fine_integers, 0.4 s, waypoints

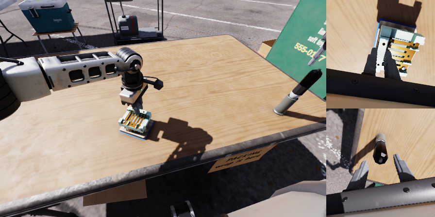R 374 -643 240, 0 0 -100, 85 52 0, 52. L 488 -20 77, -1 1 -100, -82 58 1, 15. Base. Head -15 49. Camera 115 -20 495, 63 -17 -75, -26 -97 0
37448,-64266,24020,-15326,-27393,-46,5242,48784,-1972,7684,14420,-27873,-116,1518,0,0,0,-2628,8553

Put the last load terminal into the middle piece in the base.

37435,-64216,24053,-15326,-27393,-43,5242,48784,-1972,7484,14571,-27878,-13,942,1,-6,0,-2596,8565
